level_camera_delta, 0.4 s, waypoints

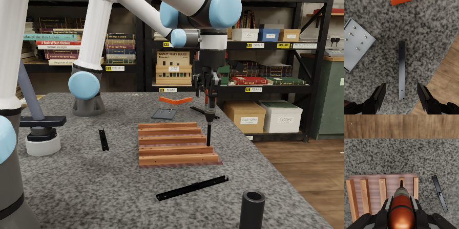R 117 198 788, 1 100 0, 9 0 -100, 34. L 154 274 1228, 0 100 -1, 86 1 52, 63. Camera 379, 0 30 95, 100 -1 0

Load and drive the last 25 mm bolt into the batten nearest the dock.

R499504500500500501490 L500500500
